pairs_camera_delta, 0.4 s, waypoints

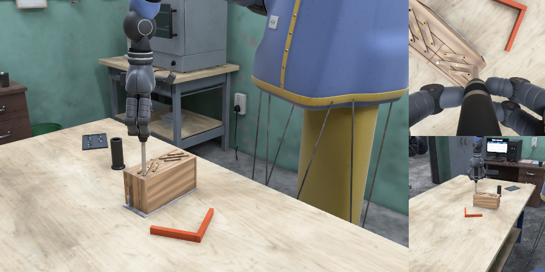R -160 -9 1002, -3 94 33, -3 33 -95, 17, tips 0 -24 159, 15 18 160, -15 13 160. Base. Camera 593, 0 -93 -37

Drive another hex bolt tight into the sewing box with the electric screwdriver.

position x=+0 y=+2 z=+1 rotation rx=+0.1 ry=+0.0 rz=+0.0 grip=-14 thumb thumb_x=+0 thumb_y=+12 thumb_z=-6 index index_x=+0 index_y=-13 index_z=-6 middle middle_x=+0 middle_y=-7 middle_z=-3 | base forward=+0 left=+0 turn_left=+0.0
